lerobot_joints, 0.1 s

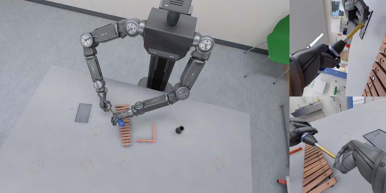R joints 32 68 -76 95 -10 -2 149, 476 -276 59, 17 78 -61, 91 -36 -21, 0, tips 14 34 90, 16 45 91, 5 37 55, -9 35 49, -18 34 45. L joints 43 -2 -76 58 -71 -12 77, 574 -199 109, 76 -29 -58, -8 85 -53, 0, tips 14 -48 100, 18 -58 104, 4 -34 103, -10 -49 102, -23 -48 91. Torso joints 779. Base. Camera 770 12 1137, -40 -6 -92, -26 96 5
{"right_j1.pos": 31.9, "right_j2.pos": 68.4, "right_j3.pos": -75.7, "right_j4.pos": 95.4, "right_j5.pos": -9.7, "right_j6.pos": -2.5, "right_j7.pos": 149.2, "right_grip.pos": 0, "right_thumb_x.pos": 14.4, "right_thumb_y.pos": 33.9, "right_thumb_z.pos": 90.4, "right_index_x.pos": 16.0, "right_index_y.pos": 44.5, "right_index_z.pos": 91.3, "right_middle_x.pos": 5.0, "right_middle_y.pos": 36.7, "right_middle_z.pos": 54.9, "right_ring_x.pos": -8.6, "right_ring_y.pos": 34.8, "right_ring_z.pos": 49.2, "right_little_x.pos": -17.9, "right_little_y.pos": 34.0, "right_little_z.pos": 44.7, "left_j1.pos": 42.8, "left_j2.pos": -1.9, "left_j3.pos": -76.3, "left_j4.pos": 58.1, "left_j5.pos": -71.3, "left_j6.pos": -12.2, "left_j7.pos": 76.7, "left_grip.pos": 0, "left_thumb_x.pos": 13.6, "left_thumb_y.pos": -47.6, "left_thumb_z.pos": 100.5, "left_index_x.pos": 17.7, "left_index_y.pos": -58.3, "left_index_z.pos": 103.9, "left_middle_x.pos": 3.6, "left_middle_y.pos": -33.7, "left_middle_z.pos": 102.7, "left_ring_x.pos": -10.3, "left_ring_y.pos": -49.0, "left_ring_z.pos": 102.4, "left_little_x.pos": -23.1, "left_little_y.pos": -48.3, "left_little_z.pos": 90.9, "t1.pos": 779.3, "forward.pos": 0.0, "left.pos": 0.0, "turn_left.pos": 0.0}

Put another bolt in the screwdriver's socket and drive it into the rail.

{"right_j1.pos": 31.8, "right_j2.pos": 68.4, "right_j3.pos": -75.5, "right_j4.pos": 95.5, "right_j5.pos": -9.7, "right_j6.pos": -2.5, "right_j7.pos": 149.2, "right_grip.pos": 0, "right_thumb_x.pos": 15.2, "right_thumb_y.pos": 37.1, "right_thumb_z.pos": 89.1, "right_index_x.pos": 16.4, "right_index_y.pos": 41.8, "right_index_z.pos": 89.9, "right_middle_x.pos": 4.9, "right_middle_y.pos": 36.8, "right_middle_z.pos": 54.9, "right_ring_x.pos": -8.8, "right_ring_y.pos": 34.9, "right_ring_z.pos": 49.0, "right_little_x.pos": -17.6, "right_little_y.pos": 34.0, "right_little_z.pos": 44.6, "left_j1.pos": 47.5, "left_j2.pos": -0.7, "left_j3.pos": -84.3, "left_j4.pos": 60.5, "left_j5.pos": -48.1, "left_j6.pos": -18.0, "left_j7.pos": 63.4, "left_grip.pos": 0, "left_thumb_x.pos": 13.3, "left_thumb_y.pos": -59.6, "left_thumb_z.pos": 94.4, "left_index_x.pos": 17.7, "left_index_y.pos": -55.7, "left_index_z.pos": 103.6, "left_middle_x.pos": 5.0, "left_middle_y.pos": -29.3, "left_middle_z.pos": 100.2, "left_ring_x.pos": -10.3, "left_ring_y.pos": -49.0, "left_ring_z.pos": 102.4, "left_little_x.pos": -23.6, "left_little_y.pos": -48.7, "left_little_z.pos": 90.8, "t1.pos": 779.4, "forward.pos": 0.0, "left.pos": 0.1, "turn_left.pos": 0.0}
